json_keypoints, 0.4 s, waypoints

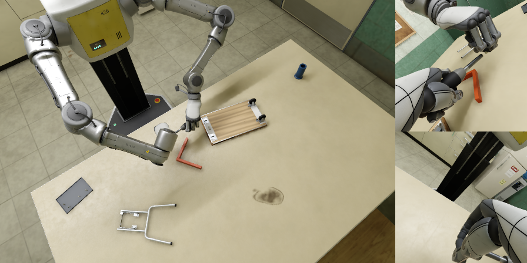R 574 -12 843, 1 6 -100, -98 18 0, 0, tips 19 44 122, 20 56 123, 7 47 74, -11 44 66. L 580 143 824, 15 -9 -99, -77 61 -17, 0, tips 25 -82 120, 25 -82 99, 6 -51 86, -12 -39 77. Base. Camera 1122 -135 1894, -41 23 -88, 57 82 -5
{"right": {"points": [573.2, -19.9, 963.0, 584.2, -14.2, 843.2, 564.5, -10.6, 843.3], "thumb": [18.6, 44.1, 122.1], "index": [19.7, 56.1, 123.0], "middle": [7.3, 46.8, 74.3], "ring": [-11.0, 44.4, 65.8]}, "left": {"points": [562.0, 153.7, 942.7, 571.9, 149.6, 822.8, 587.4, 137.3, 826.2], "thumb": [24.9, -82.1, 120.5], "index": [25.4, -82.1, 98.5], "middle": [5.7, -51.2, 85.7], "ring": [-12.0, -38.9, 76.8]}, "base": [0.0, 0.0, 0.000]}

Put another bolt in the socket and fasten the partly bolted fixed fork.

{"right": {"points": [574.0, -11.4, 970.4, 585.2, -5.4, 850.6, 565.6, -1.8, 850.7], "thumb": [18.4, 46.3, 121.2], "index": [20.0, 54.2, 122.1], "middle": [7.2, 47.0, 74.9], "ring": [-11.0, 43.9, 66.5]}, "left": {"points": [561.9, 153.9, 943.5, 571.9, 149.4, 823.6, 587.4, 137.1, 827.0], "thumb": [28.6, -95.4, 109.7], "index": [24.9, -77.3, 97.3], "middle": [5.7, -50.9, 81.8], "ring": [-12.9, -41.2, 71.0]}, "base": [0.0, -0.1, 0.000]}
